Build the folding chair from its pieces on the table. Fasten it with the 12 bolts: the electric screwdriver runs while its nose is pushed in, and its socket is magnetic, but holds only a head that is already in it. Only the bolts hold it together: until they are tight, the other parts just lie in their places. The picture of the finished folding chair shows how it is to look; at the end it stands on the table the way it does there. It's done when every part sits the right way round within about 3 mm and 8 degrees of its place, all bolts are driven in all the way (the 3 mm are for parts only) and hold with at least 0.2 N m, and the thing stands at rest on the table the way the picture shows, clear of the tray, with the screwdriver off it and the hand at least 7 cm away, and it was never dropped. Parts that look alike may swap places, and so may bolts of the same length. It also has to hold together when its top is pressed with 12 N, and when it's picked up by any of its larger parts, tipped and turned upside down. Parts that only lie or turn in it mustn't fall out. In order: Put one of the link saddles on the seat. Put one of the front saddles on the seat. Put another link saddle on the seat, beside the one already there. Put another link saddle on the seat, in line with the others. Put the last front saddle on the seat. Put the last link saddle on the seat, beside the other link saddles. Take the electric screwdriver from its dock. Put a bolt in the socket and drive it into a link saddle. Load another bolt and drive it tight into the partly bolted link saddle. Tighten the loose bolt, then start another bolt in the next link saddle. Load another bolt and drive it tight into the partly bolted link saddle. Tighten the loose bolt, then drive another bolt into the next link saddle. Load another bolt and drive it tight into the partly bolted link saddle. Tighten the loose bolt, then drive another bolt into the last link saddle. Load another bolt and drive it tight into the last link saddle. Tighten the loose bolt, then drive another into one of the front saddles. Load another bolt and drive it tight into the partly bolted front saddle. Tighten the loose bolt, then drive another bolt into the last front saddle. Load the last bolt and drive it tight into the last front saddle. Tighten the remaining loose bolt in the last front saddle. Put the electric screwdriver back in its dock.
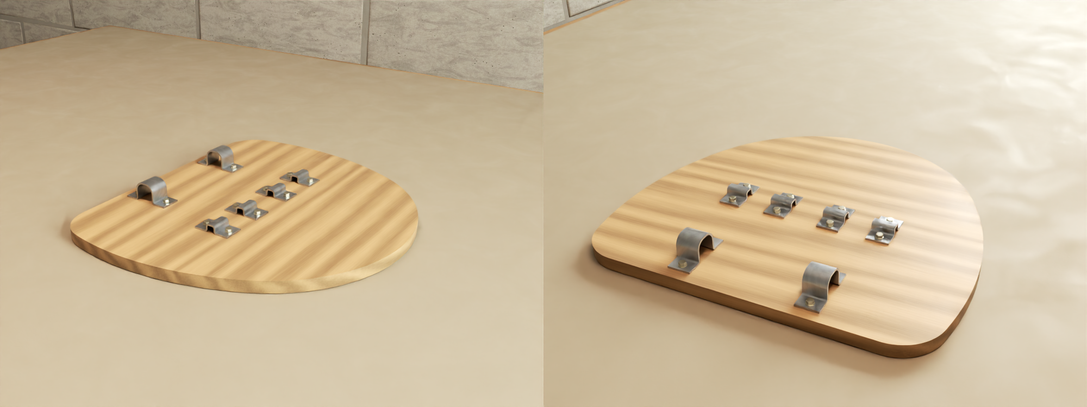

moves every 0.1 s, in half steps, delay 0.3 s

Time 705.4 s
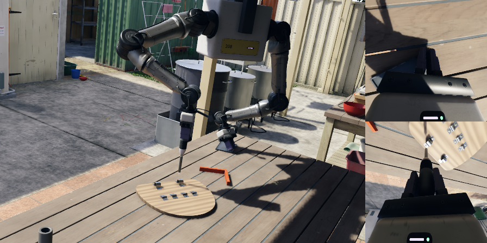C517 R520644653500600501490501401031e453558675 L594693769540576449421501439007e647623790

L500502500500500500504
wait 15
L500498500
L500496500
L500492500
L500492500
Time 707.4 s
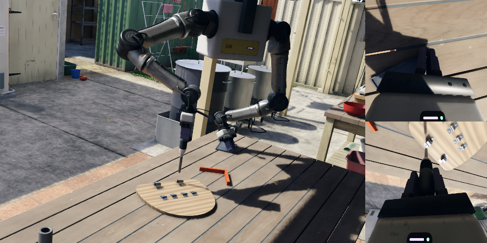C517 R520644653500600501490501401031e453558675 L594693769540576449421501439006e647623790

L496492502
L492494507
L491498508
L492504507
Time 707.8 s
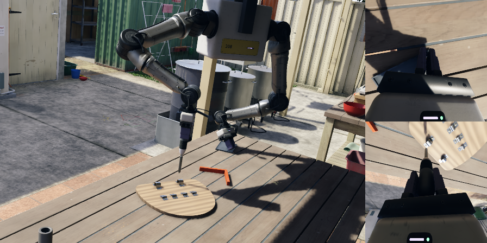C517 R520644653500600501490501401031e453558675 L594691769540576449421501439006e647623790

L495508504
L497510500
L500508500
L502506501502500501514
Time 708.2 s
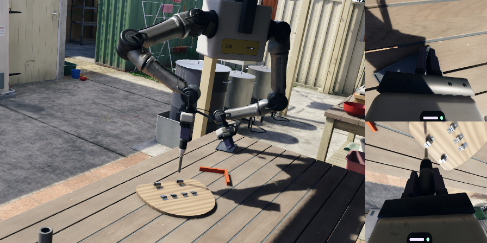C517 R520644653500600501490501401031e453558675 L592691771540576449421501439006e646623791

L502502501500500500506
L500500500500500500500
hold
hold
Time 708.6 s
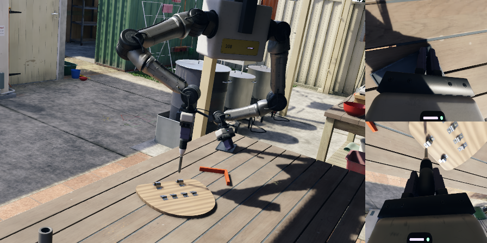C517 R520644653500600501490501401031e453558675 L592693771540576449421501439006e645623791

hold
hold
hold
hold
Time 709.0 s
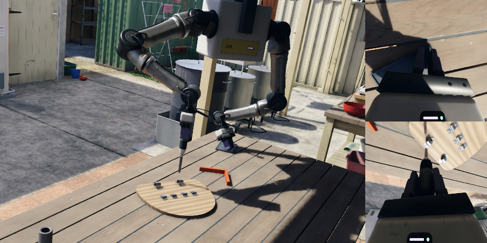C517 R520644653500600501490501401031e453558675 L592693771540576449421501439012e645623791

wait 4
L500494500
L500486500
L501484498500502500500
L500486497503506500510
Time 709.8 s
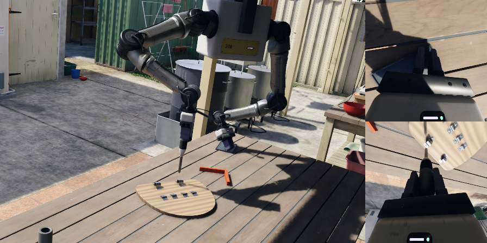C517 R520644653500600501490501401031e453558675 L592692771540576449421501439012e646623791

L498486496509518502500
L498482493515530504500
L497484490518544506500
L494490488521556509500
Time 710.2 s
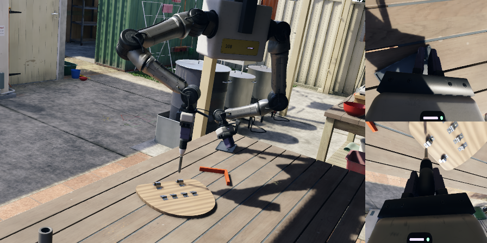C517 R520644653500600501490501401031e453558675 L592689771538577449419502442012e649623790

L490498490521560509500
L492504491520556507500e547484465
L495506494515546507500
L497506498508532506500e525488487
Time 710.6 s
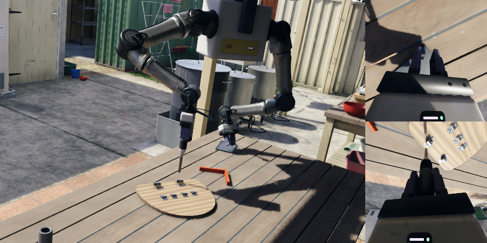C517 R520644653500600501490501401031e453558675 L590687769517586451404504474022e659620782

L497504498503516502500
L498502499502506501500
hold
hold
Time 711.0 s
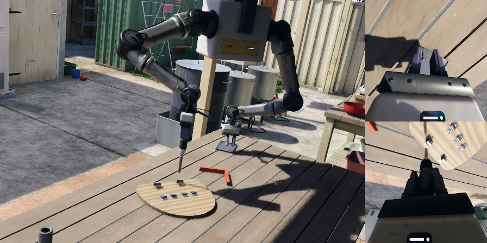C517 R520644653501600501490501401031e453558675 L589688768499590457400501504022e665617779

hold
L500500500
hold
hold
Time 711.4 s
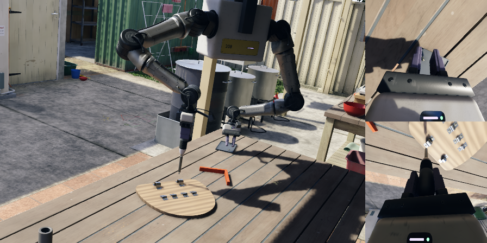C517 R520644653500600501490501401031e453558675 L589688768498590457400500505022e665617778

hold
hold
hold
hold
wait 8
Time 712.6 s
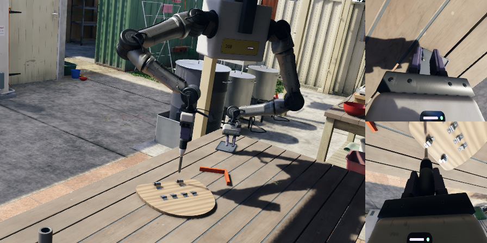C517 R520644653500600501490501401031e453558675 L589688768498590457400500505022e665617778

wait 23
R500500500 L500500500500498500494
R500504500 L500502500500496500500
R500510500 L502504501500494500500
R502518501 L503506500500490500494
R502524501 L506506499500484500500
R502526501 L506508499500480500497
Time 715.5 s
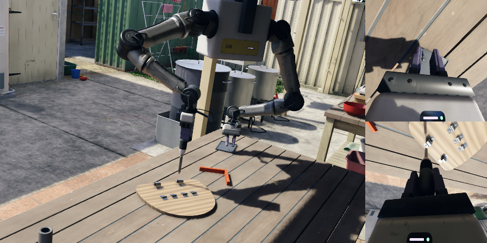C517 R520645653500600501490501401031e454559675 L589688768499590457400500503016e665617779

R500522500 L507510500500478500500
R500514500 L506512499500480500500
R498506499 L503512500500484500500
R498502499 L501510498500488500500
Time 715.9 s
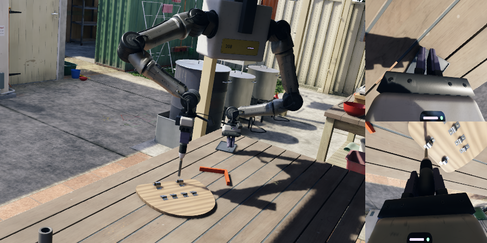C517 R520650653501600501490501401031e455562675 L590690768504590458400500491007e663618782

R498502499 L501508498500492500500
R500502500 L500506500
L500506500
R500500500 L500504500
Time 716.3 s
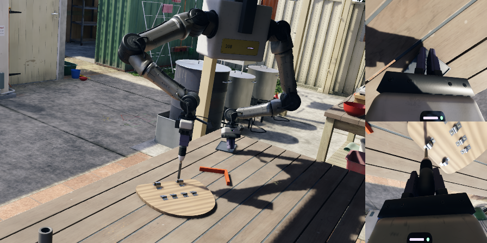C517 R520652653500600501490501401031e456562675 L591692767509590458402500480007e661619784

R500502500 L500504500
R500502500 L500504500
R500502500
R500502500 L498502499
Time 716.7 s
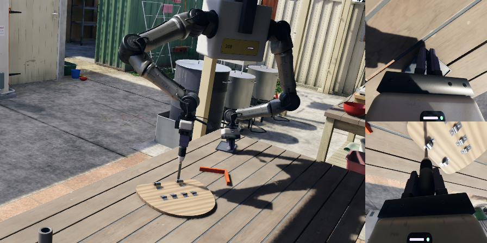C517 R520652653500600501490501401031e456563675 L591693767509590458402500479007e661619784

L498502499
R499500502 L500504500
L500504500500500500497
hold
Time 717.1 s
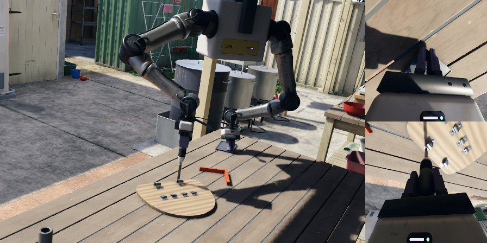C517 R520653653501600501490501401031e456563675 L591694767509590458402500479007e660619784

hold
L500504500500500500504
hold
L498504499500500500504
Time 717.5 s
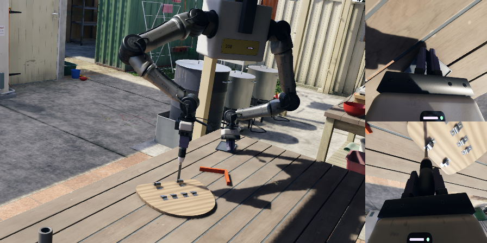C517 R520653653501600501490501401031e456563675 L591694767509590458402500479007e660619784

hold
hold
hold
hold
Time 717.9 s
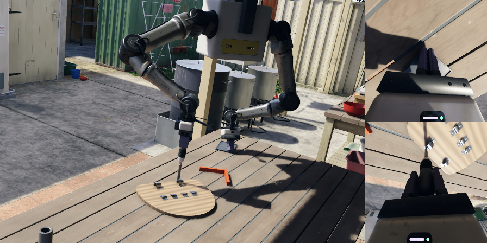C517 R520653654501600501490501401031e456563675 L591694768509590458402501479003e660619784

hold
hold
hold
hold
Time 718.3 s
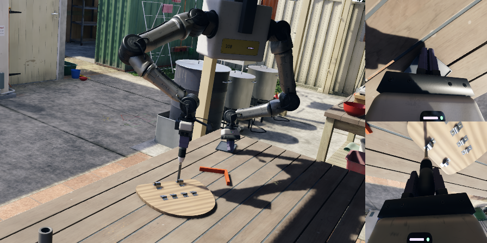C517 R520653654501600501490501401031e456563675 L591694768509590458402501479002e660619784

hold
hold
hold
hold
hold
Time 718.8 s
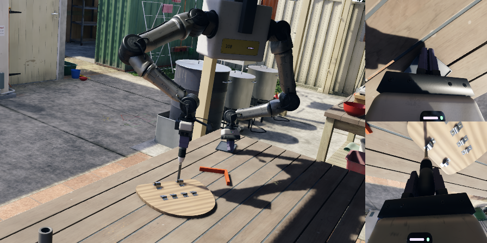C517 R520653654500600501490501401031e456563675 L591694768509590458402501479002e660619784

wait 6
R498500499
R498504499
R498506499
R498506499
R498506499
R498510499
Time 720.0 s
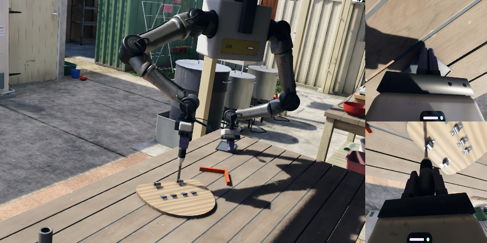C517 R520654653501600501490501401031e456564675 L591694768509590458402501479002e660619784

R498510499
R499508502
R499508502
hold
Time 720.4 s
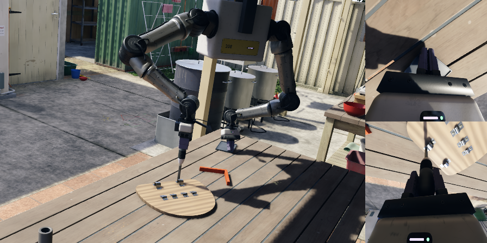C517 R520655653501600502490502401031e457564675 L591694768509590459402501479002e660619784

hold
R499508502
hold
hold
